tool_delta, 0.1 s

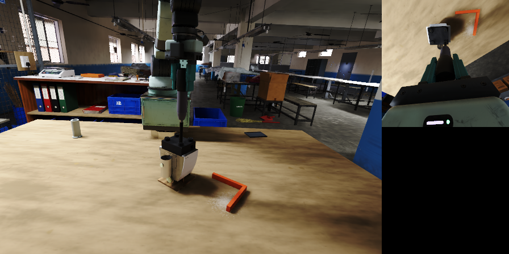R -21 69 575, 0 100 0, 87 0 -50, 37. Camera 413, 1 32 95, 100 -4 0

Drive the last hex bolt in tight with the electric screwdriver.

R500500504500500500463
